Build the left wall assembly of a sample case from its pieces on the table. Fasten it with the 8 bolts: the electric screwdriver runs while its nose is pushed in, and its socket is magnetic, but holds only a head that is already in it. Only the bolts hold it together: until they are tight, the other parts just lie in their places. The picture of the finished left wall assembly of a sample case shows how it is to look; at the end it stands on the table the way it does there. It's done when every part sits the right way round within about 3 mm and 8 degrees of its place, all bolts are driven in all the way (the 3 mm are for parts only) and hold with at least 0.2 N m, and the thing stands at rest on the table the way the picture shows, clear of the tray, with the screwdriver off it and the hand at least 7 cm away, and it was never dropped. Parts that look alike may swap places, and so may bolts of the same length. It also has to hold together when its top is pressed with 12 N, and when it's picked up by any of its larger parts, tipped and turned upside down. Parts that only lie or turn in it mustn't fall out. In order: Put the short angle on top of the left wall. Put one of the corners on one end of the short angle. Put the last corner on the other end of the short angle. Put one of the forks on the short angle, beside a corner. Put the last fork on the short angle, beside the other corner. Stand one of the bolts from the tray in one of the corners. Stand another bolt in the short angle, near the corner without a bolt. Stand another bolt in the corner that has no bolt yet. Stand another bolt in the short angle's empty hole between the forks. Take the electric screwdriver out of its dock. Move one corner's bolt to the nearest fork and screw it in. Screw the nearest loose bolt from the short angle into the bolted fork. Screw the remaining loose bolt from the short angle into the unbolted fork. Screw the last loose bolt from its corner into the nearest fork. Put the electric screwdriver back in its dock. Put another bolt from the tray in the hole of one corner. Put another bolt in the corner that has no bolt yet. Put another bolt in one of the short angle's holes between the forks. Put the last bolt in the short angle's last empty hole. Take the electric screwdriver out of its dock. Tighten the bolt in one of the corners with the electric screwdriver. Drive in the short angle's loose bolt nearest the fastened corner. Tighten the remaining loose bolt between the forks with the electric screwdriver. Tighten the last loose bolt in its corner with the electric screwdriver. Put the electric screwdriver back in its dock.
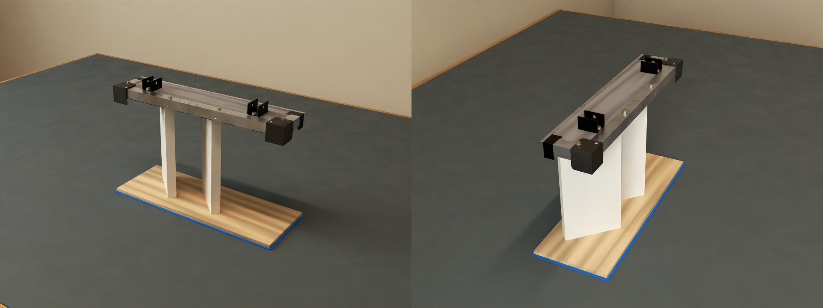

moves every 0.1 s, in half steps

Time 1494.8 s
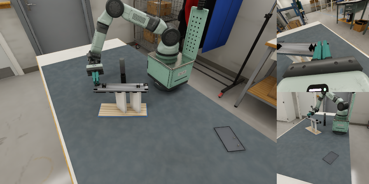C540 R441627420523520405403500476006e468545490

hold
R500502500
R500502500
hold
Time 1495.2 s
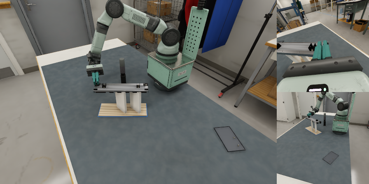C540 R441627420523520405403500476006e468546489

R501502499
R503502500
hold
R500500503
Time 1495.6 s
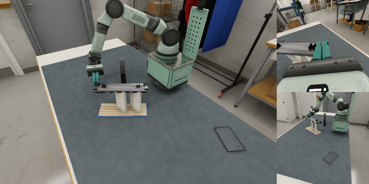C540 R442628420523520405403500477006e467546490

R500500503
R499502501
hold
R499502499
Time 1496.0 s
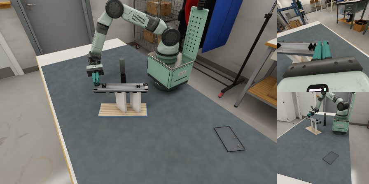C540 R441628420523520405403500476006e467546490

hold
R501502499
hold
R500504500
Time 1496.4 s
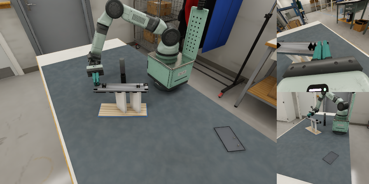C540 R441628420523520405403500476006e467546489

hold
R500504500
R500504500
hold
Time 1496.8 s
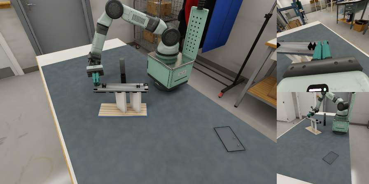C540 R441628420523519405403500476006e467547490

hold
hold
hold
hold
